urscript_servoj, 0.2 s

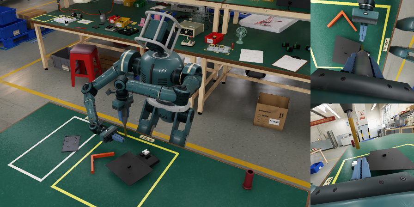R joints 46 43 -76 89 -11 42 -117, 449 -25 99, 9 100 0, 100 -9 0, 2. L joints 101 13 -84 86 -80 99 -26, 449 2 266, -1 0 -100, -98 18 1, 37. Torso joints 350. Base. Camera 1550 816 1202, -74 -42 -53, -49 87 -1
servoj([0.8024, 0.7523, -1.3349, 1.5482, -0.1848, 0.7249, -2.0464]) # right
rq_move(251) # right
servoj([1.7548, 0.2334, -1.4639, 1.5023, -1.3915, 1.7292, -0.4540]) # left
rq_move(169) # left
set_torso([0.350])
set_base([0.000, 0.000, 0.0000])

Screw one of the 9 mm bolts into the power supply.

servoj([0.8022, 0.7525, -1.3345, 1.5487, -0.1848, 0.7249, -2.0473]) # right
rq_move(255) # right
servoj([1.7465, 0.2083, -1.4693, 1.4815, -1.4037, 1.7164, -0.4529]) # left
rq_move(255) # left
set_base([0.000, 0.000, 0.0001])
